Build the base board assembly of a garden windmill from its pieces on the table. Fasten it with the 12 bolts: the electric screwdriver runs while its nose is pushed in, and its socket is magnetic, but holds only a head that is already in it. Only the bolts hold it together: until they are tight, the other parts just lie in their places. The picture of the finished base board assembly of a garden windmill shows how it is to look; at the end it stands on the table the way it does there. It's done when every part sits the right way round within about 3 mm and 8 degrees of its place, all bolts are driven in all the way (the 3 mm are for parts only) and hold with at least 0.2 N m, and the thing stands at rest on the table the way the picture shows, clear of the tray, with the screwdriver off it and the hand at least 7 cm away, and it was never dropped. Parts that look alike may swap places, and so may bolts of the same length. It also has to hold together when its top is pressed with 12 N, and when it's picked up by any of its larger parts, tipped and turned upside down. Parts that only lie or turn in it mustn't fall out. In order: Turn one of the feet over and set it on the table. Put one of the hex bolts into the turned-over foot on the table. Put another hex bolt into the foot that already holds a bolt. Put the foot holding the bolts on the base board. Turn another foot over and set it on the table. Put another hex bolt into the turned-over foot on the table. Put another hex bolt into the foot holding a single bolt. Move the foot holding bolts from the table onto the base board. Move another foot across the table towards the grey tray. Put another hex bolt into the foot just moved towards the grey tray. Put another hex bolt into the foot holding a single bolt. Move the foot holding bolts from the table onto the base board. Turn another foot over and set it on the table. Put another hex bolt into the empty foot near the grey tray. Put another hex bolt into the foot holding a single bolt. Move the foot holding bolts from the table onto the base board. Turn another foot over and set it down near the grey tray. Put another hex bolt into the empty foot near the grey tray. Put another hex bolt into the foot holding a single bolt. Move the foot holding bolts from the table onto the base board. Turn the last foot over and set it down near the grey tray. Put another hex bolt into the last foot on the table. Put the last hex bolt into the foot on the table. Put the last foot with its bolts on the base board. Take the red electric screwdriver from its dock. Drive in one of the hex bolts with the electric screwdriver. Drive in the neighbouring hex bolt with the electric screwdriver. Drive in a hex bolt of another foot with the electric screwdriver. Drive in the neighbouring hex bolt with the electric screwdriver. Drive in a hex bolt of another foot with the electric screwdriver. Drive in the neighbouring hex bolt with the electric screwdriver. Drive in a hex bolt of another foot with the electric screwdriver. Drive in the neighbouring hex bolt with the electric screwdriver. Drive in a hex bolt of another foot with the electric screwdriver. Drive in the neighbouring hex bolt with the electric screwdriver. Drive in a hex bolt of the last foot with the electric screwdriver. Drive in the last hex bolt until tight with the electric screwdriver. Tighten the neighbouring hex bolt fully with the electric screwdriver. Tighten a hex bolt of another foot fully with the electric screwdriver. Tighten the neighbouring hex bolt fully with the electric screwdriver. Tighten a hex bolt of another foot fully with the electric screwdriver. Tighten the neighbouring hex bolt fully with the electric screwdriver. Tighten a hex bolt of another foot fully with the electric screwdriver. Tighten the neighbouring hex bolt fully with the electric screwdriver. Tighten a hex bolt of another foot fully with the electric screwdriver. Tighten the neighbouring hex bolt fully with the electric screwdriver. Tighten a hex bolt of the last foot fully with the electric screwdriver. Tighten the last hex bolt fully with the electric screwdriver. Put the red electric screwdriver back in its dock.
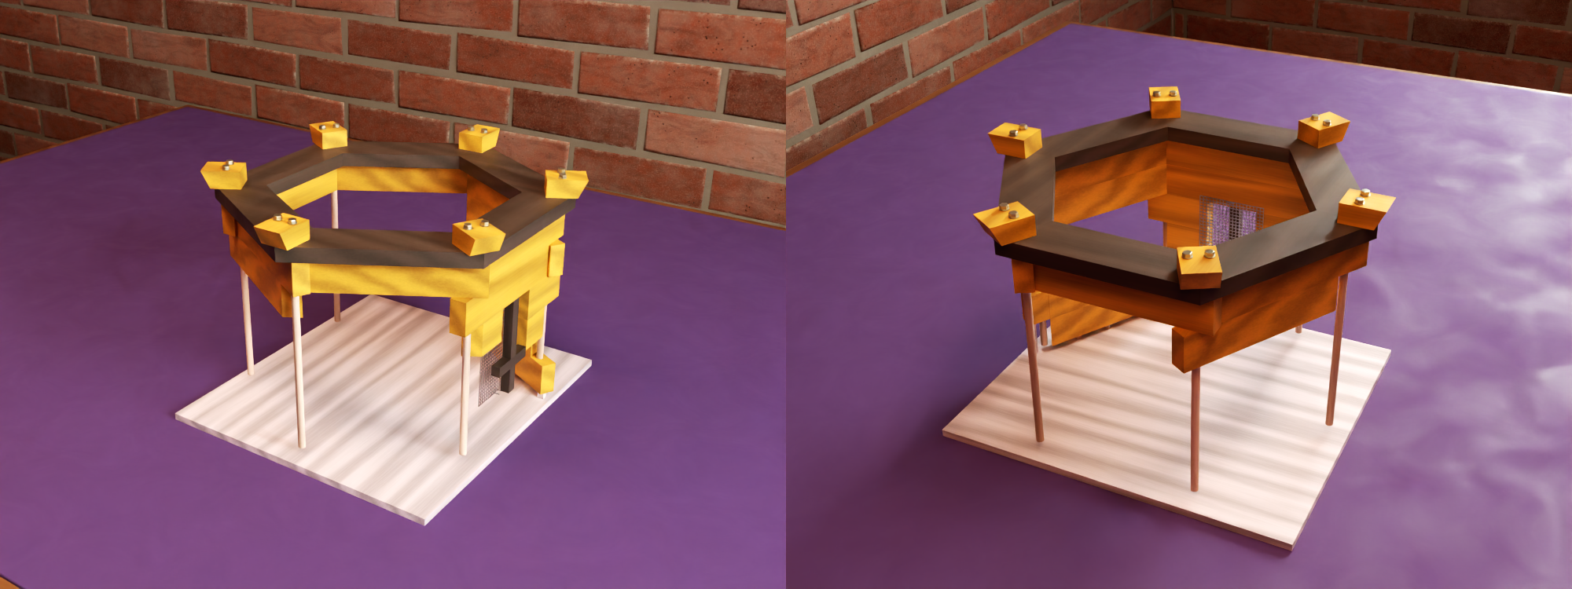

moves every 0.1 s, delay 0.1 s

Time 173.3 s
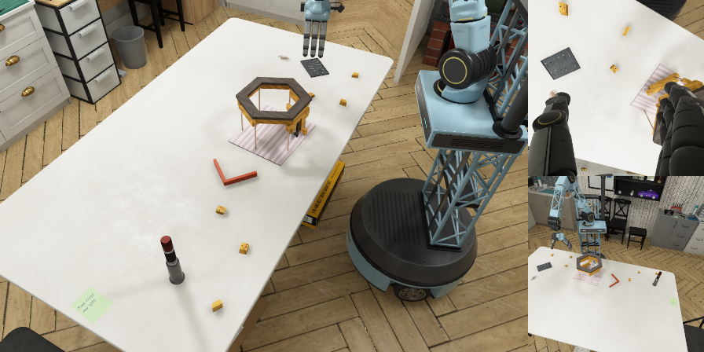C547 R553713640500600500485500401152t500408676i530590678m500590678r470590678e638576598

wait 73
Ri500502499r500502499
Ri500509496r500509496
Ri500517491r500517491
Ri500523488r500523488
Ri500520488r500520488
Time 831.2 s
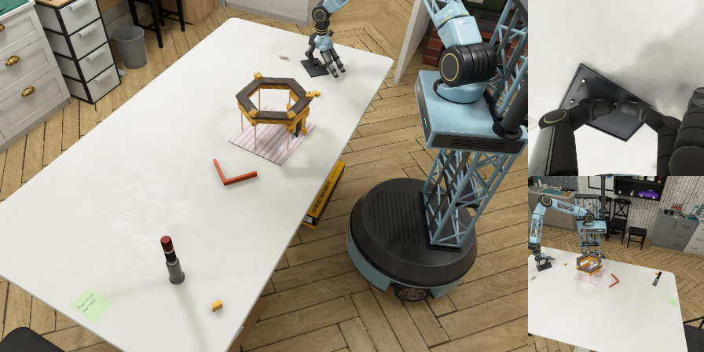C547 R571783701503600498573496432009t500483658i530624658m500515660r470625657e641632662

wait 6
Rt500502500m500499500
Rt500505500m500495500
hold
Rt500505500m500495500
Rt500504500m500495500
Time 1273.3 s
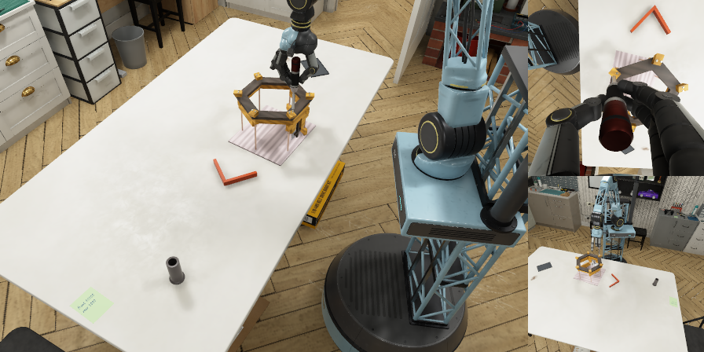C547 R527696551497600500409497542015t500477674i530511676m500515677r470595676e616569500

hold
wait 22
R500500500
R501502501
R501503501
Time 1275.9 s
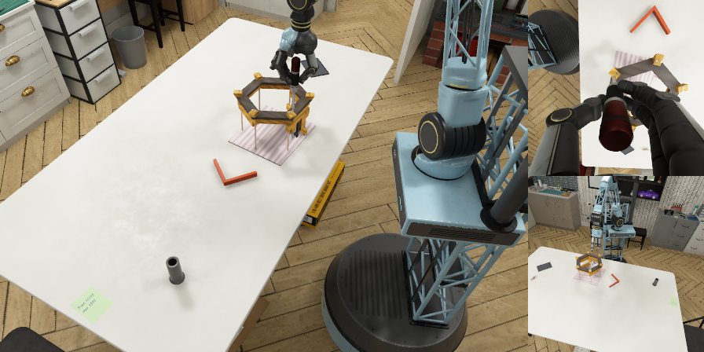C547 R527697551497600500409497542015t500477674i530511676m500515677r470595676e616569500

R500503500501500500500
hold
R500500499
R501500500
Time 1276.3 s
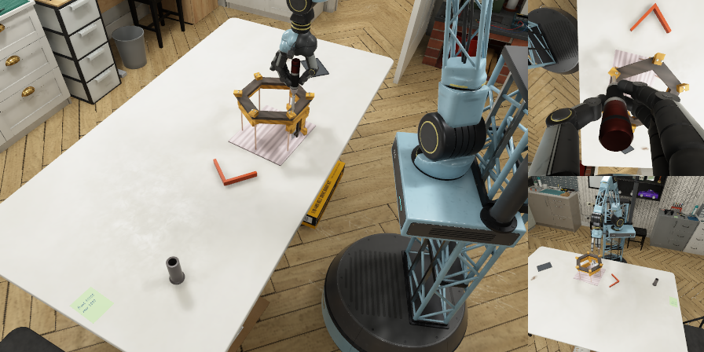C547 R527698551497600501409497542015t500477674i530511676m500515677r470595676e615569501

R501501500
hold
R500501500
R500501500
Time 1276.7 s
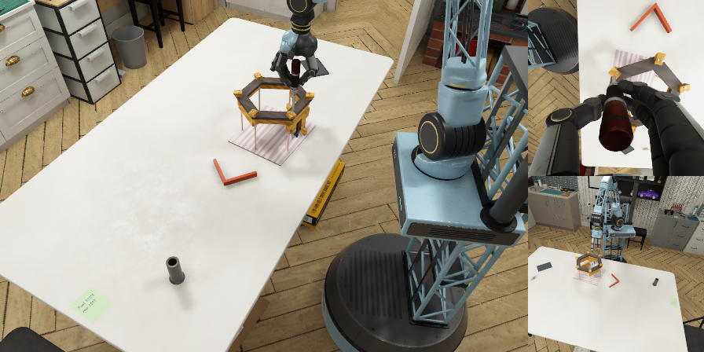C547 R528698551497600501409497542015t500477674i530511676m500515677r470595676e615569501

hold
R500501499
hold
hold
hold
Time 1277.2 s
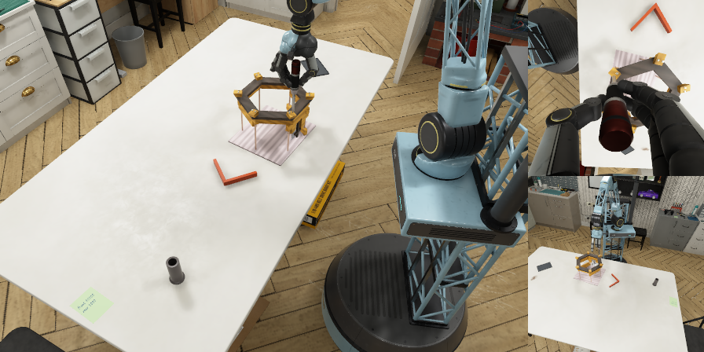C547 R528699551497600501409497542015t500477674i530511676m500515677r470595676e615569501

hold
hold
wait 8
R501502500
R501503500
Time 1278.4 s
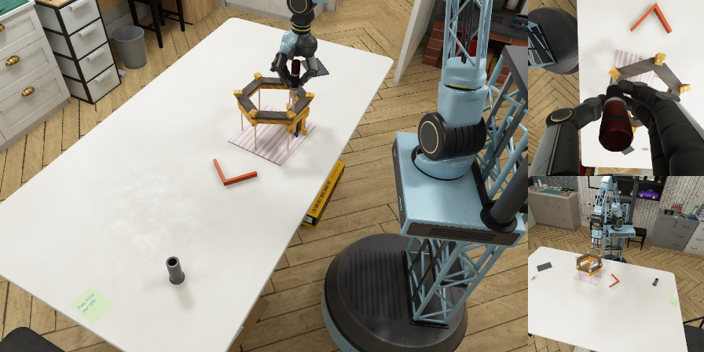C547 R528699551497600501409497542015t500477674i530511676m500515677r470595676e615569501

R500504500
hold
R499504500
R500504500
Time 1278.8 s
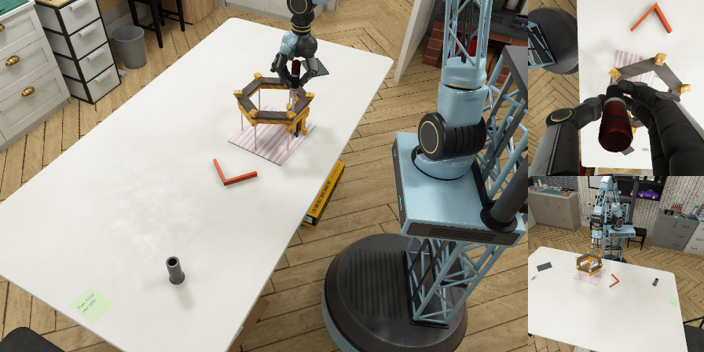C547 R528699551497600501409497542015t500477674i530511675m500515677r470595676e615569501

hold
hold
R500503501
hold
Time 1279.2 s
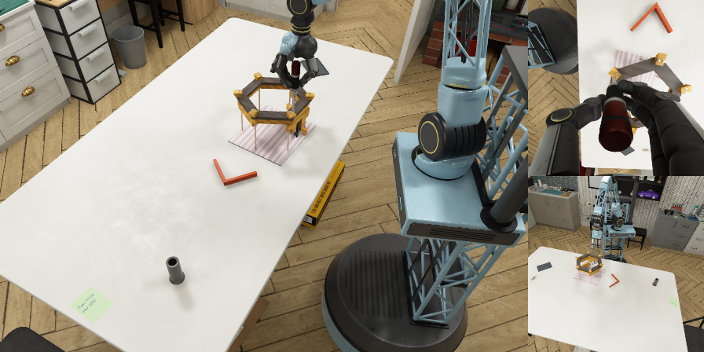C547 R528700551497600501409497542015t500477674i530511675m500515677r470595676e615569502

R500503500
hold
R500503500
R500503500
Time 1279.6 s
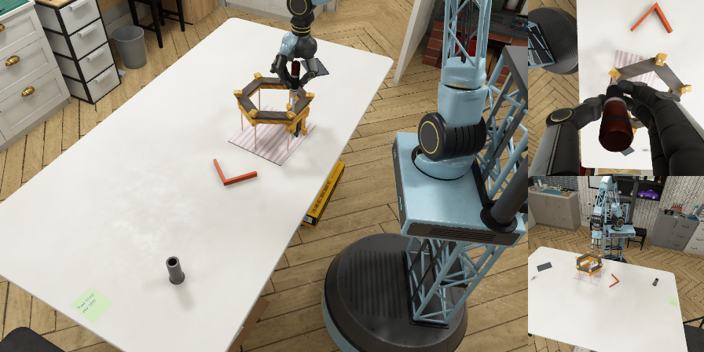C547 R528700551497600500409497542015t500477674i530511675m500515677r470595676e615569502

hold
hold
hold
Rm500482492
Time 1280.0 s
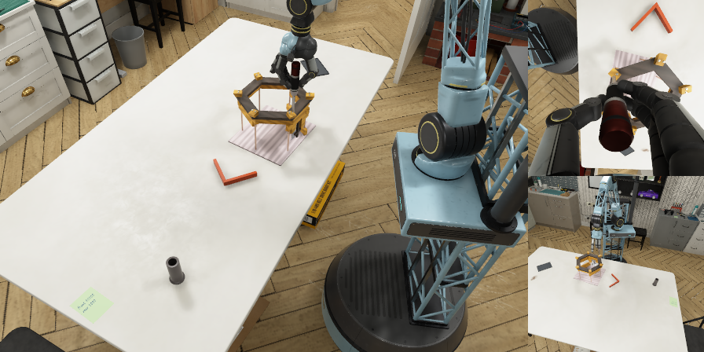C547 R528700551497600500409497541015t500477674i530511675m500515677r470595676e615569502

R501503500
hold
R500503501
hold
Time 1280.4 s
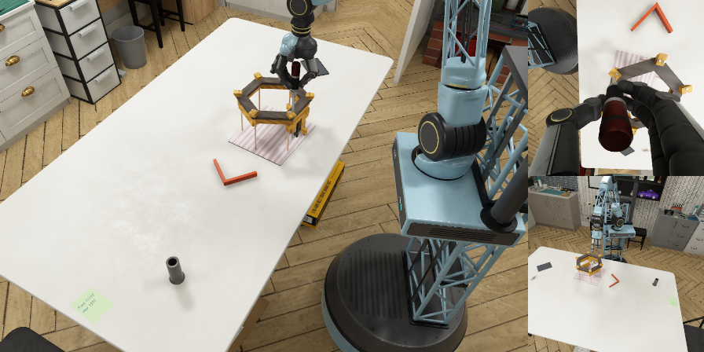C547 R528701551497600501409497541015t500477674i530511675m500515677r470595676e615569502

hold
hold
hold
hold
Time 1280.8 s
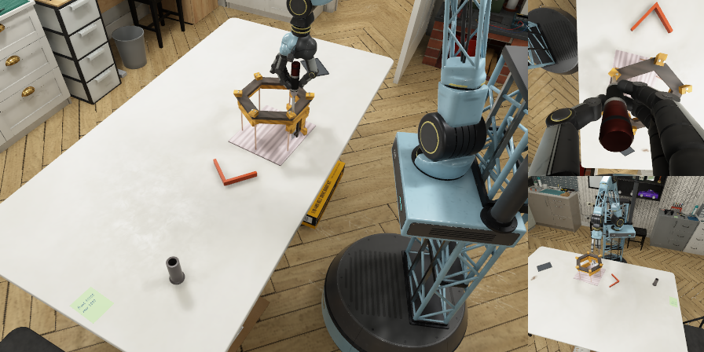C547 R528701551497600500409497541015t500477674i530511675m500515677r470595676e615569503

R501503500
hold
hold
hold
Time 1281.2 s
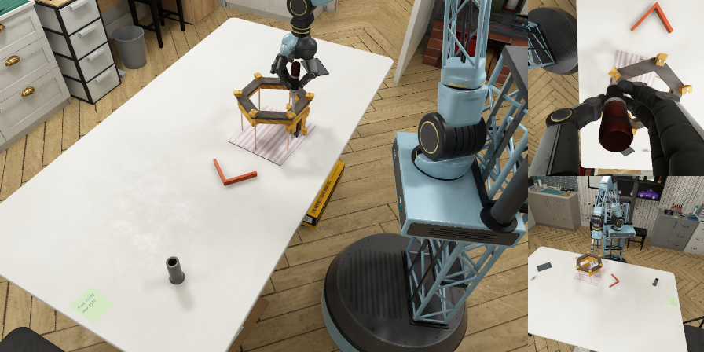C547 R528701551497600500409497541015t500477674i530511675m500515677r470595676e615569502

hold
hold
hold
hold
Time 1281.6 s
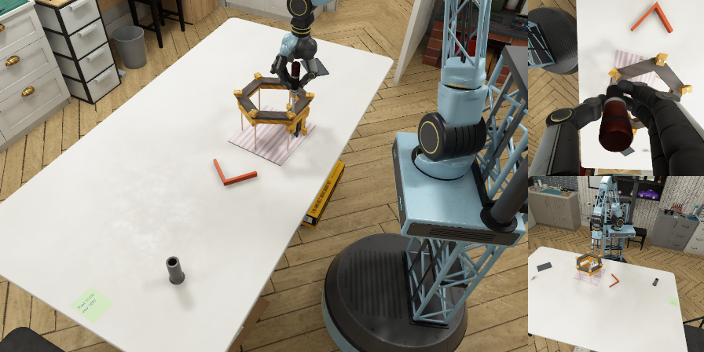C547 R528701551497600500409497541015t500477674i530511675m500515677r470595676e615569502

hold
hold
hold
hold
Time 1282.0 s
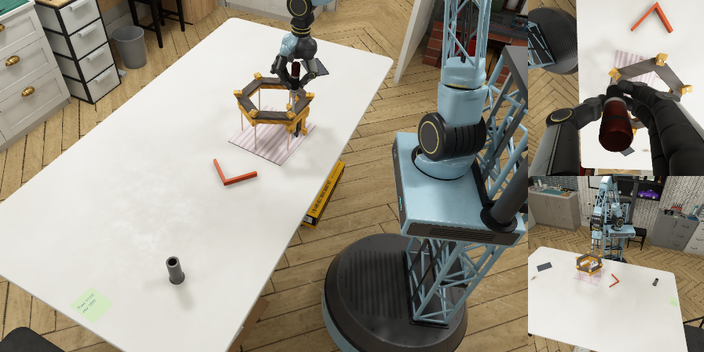C547 R528701551497600500409497541015t500477674i530511675m500515677r470595676e615569502

R500500500
R500496500
R499492500
R498487499t500520491i500487494
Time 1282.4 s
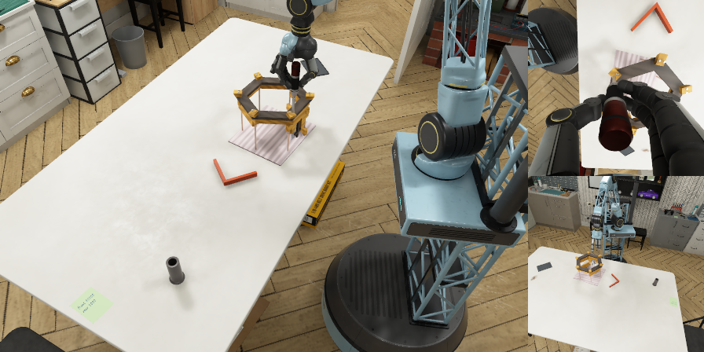C547 R528700551497600500409497542015t500477674i530511676m500515677r470595676e615569502

R495486498
R492492496
R491498496
hold
